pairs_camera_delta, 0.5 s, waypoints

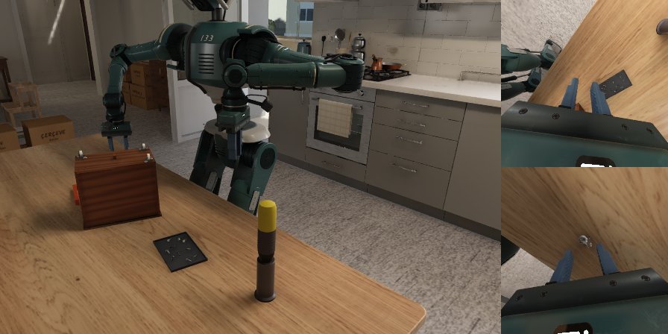R -533 -62 1518, -1 93 38, -98 7 -21, 44. L -42 -38 1009, -1 93 38, -34 35 -87, 24. Base. Camera 577, 1 -93 -38

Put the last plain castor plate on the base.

R: position x=+8 y=+4 z=-4 rotation rx=+2.0 ry=-29.1 rz=-7.3 grip=-12 | base forward=+0 left=+0 turn_left=+0.0
